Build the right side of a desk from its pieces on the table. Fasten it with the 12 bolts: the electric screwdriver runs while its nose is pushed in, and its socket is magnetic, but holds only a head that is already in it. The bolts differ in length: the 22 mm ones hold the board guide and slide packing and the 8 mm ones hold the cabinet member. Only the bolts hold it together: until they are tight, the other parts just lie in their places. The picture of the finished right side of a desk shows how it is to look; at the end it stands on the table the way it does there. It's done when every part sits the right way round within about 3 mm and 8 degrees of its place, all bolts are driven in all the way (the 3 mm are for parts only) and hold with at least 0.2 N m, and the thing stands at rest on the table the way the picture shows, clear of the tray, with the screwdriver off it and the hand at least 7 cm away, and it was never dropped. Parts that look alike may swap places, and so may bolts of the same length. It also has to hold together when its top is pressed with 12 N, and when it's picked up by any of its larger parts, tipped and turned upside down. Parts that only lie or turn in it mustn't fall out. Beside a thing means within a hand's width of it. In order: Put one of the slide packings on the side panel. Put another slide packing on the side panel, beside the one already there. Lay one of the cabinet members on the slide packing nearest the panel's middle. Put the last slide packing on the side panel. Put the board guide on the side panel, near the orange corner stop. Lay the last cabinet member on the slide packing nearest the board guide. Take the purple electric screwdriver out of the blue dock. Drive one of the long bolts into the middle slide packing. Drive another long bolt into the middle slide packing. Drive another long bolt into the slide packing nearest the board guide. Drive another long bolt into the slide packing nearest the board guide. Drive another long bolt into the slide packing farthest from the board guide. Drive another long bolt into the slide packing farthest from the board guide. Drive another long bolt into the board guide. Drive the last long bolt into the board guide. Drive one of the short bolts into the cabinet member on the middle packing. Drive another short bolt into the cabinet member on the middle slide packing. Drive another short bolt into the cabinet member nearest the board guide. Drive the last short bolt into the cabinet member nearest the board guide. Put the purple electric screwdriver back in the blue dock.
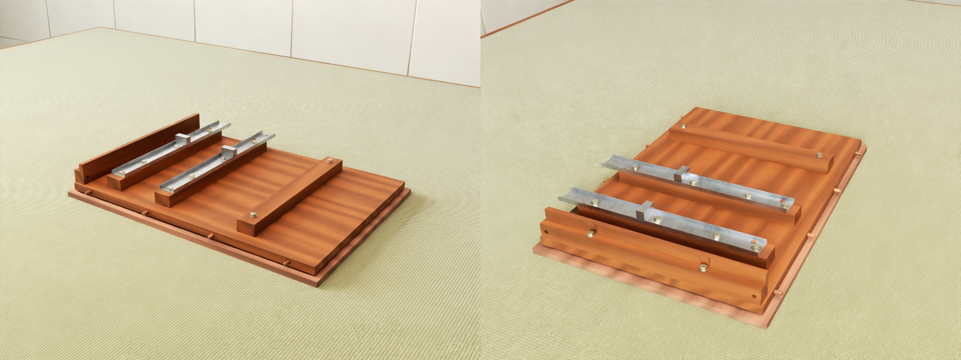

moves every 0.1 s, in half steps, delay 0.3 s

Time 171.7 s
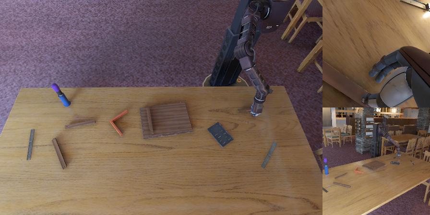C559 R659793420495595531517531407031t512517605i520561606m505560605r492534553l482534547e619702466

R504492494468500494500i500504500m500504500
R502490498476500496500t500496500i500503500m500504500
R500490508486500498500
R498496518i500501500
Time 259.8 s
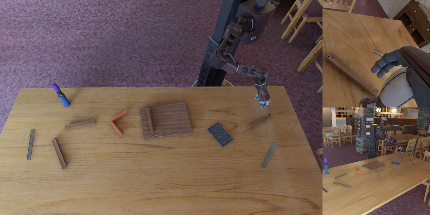C559 R657762417500600501550501413044t512511604i520568605m505568605r492534555l482532550e580697445

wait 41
R502504498498500498500
R506514494494500498500
R512528486490500494500t500501500i500499500m500499500
R518542478486500492500
R524560468480502488500t500504500i500498500e526536488
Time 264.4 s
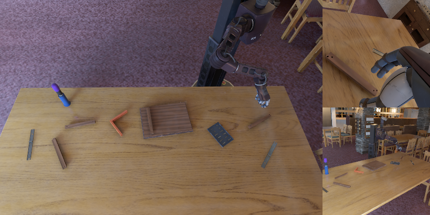C559 R657763417501600500550499413044t512511604i520568605m505568605r492534555l482532550e581698445

R531576460474502486500t500501500i500499500m500499500
R533584457472500484500t500503500i500498500m500498500
R529580464474500486500t500499500i500499500m500499500
R522570472480500488500
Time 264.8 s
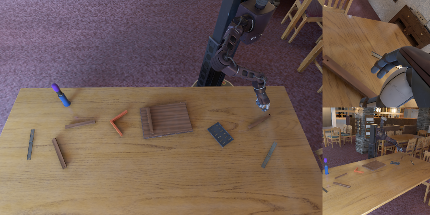C559 R661772411507599490549488414041t512513604i520566605m505567605r492534555l482532550e586704442

R516562482486500492500t500499500i500501500
R510550488492500494500e524536502
R506538496
R504522500
